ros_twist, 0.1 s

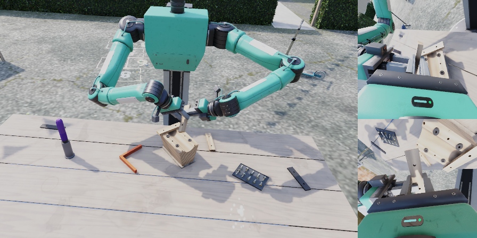R 509 76 1012, -27 60 -75, -36 -79 -50, 29. L 487 97 1022, -37 -79 -49, -28 60 -75, 12. Base. Camera 1412 95 1659, -81 -4 -59, -7 100 4

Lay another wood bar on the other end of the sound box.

right_twist: {linear: {x: 0.000, y: 0.000, z: 0.000}, angular: {x: 0.00, y: 0.00, z: 0.00}}
right_gripper: {position: 0.000}
left_twist: {linear: {x: 0.000, y: 0.000, z: 0.000}, angular: {x: 0.00, y: 0.00, z: 0.00}}
left_gripper: {position: 0.028}
cmd_vel: {linear: {x: 0.000, y: 0.000}, angular: {z: 0.00}}
